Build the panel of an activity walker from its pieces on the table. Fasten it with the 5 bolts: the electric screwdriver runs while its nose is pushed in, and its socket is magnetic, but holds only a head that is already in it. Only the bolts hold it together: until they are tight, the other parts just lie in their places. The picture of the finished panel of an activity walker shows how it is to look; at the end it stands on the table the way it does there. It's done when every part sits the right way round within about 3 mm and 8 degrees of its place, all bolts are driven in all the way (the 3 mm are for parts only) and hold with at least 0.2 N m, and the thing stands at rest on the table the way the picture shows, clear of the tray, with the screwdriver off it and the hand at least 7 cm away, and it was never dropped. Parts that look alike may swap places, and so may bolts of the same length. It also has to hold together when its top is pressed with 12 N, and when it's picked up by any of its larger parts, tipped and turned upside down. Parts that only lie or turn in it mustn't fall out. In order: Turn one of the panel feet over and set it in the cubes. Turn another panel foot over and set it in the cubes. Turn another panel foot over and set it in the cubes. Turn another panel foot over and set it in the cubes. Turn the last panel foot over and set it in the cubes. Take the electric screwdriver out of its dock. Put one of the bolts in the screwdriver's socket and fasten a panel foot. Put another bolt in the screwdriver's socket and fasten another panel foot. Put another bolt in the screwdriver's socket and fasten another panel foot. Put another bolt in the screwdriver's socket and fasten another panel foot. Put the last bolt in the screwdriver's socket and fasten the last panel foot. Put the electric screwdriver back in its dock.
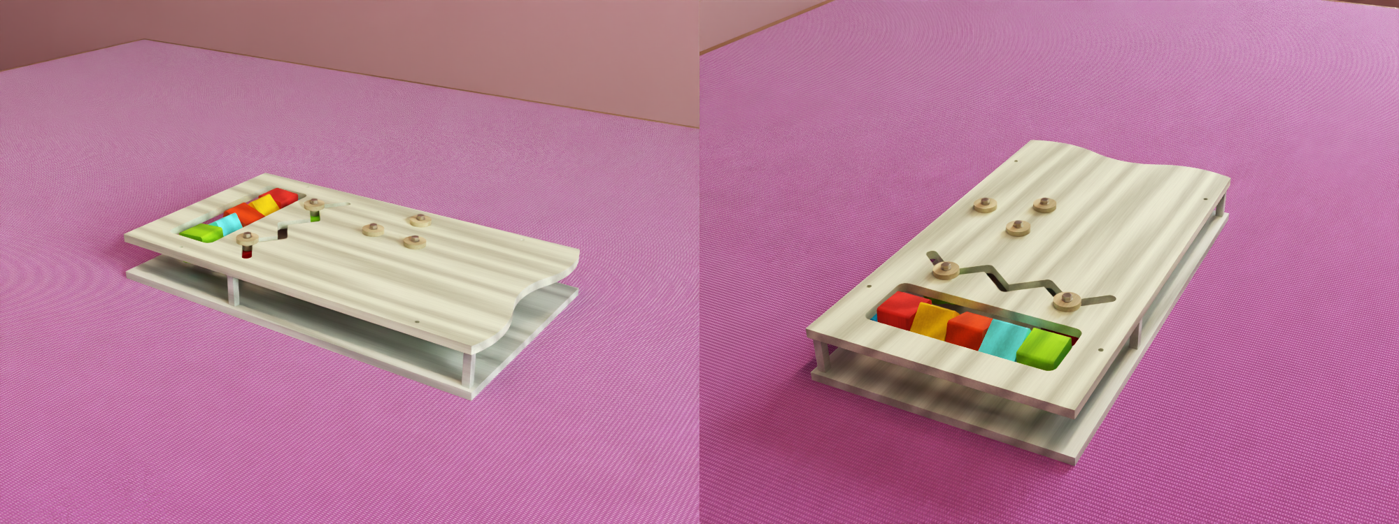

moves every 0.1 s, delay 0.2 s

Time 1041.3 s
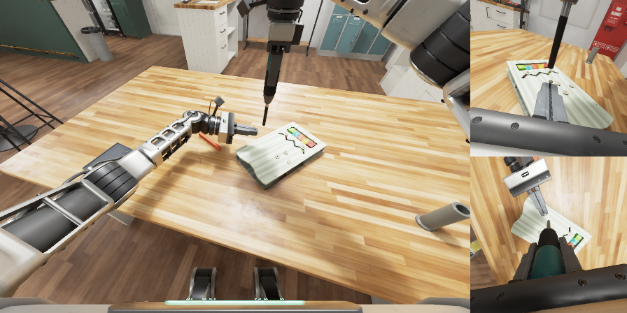C550 R518549358500600500517500598034e564513305 L514592358599514500500500400002e433574292 E500550

R485495502 L491496504500500494500
R494497500
L500499500
hold
hold
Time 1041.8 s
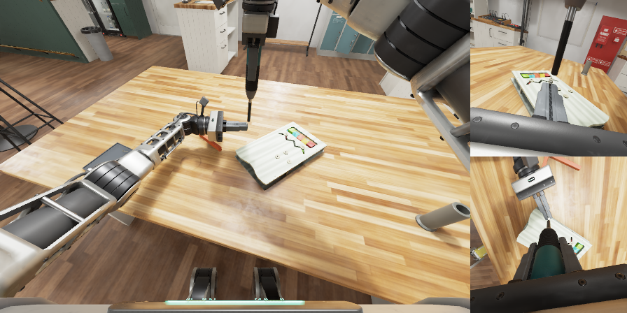C550 R510547359500600500517500598034e555512306 L509590360600503500500500400002e434574292 E500550

hold
hold
hold
hold
R500499500
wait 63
L501499499
L502496499
L503495499
L502495499
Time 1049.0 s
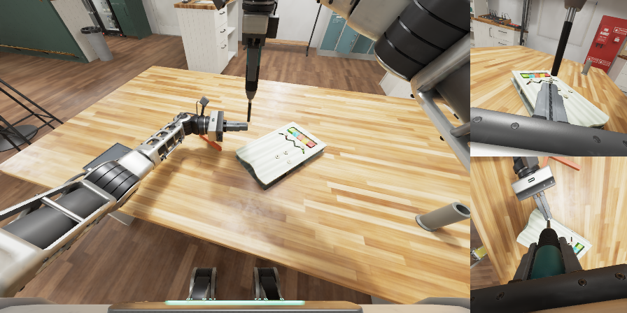C550 R510547359500600500517500598034e555512306 L510590360600504500500500400002e434574292 E500550

L501495499
L500496500
L500495500
L500494499
L500493499
